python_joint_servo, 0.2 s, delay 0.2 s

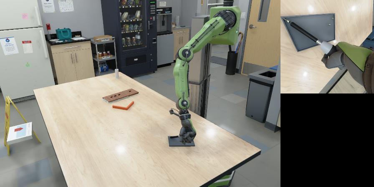R joints -45 51 54 7 -28, 67 -689 55, 9 -84 -53, 55 49 -68, 0, tips 35 64 102, 20 38 67, 5 37 66, -9 35 60. Torso joints 863. Base. Camera 435 -1593 778, -53 75 -40, 82 56 -4
arm.servo_j([-0.787, 0.887, 0.947, 0.115, -0.496])
arm.gripper.move(0.000)
arm.move_thumb(0.035, 0.064, 0.102)
arm.move_index(0.020, 0.038, 0.067)
arm.move_middle(0.005, 0.037, 0.066)
arm.move_ring(-0.009, 0.035, 0.060)
torso.move(0.863)
base.move(0.000, 0.000, 0.000)

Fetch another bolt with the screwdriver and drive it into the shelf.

arm.servo_j([-0.822, 0.902, 0.968, 0.158, -0.485])
arm.move_thumb(0.035, 0.065, 0.101)
arm.move_index(0.021, 0.045, 0.058)
arm.move_middle(0.005, 0.047, 0.060)
arm.move_ring(-0.011, 0.044, 0.053)
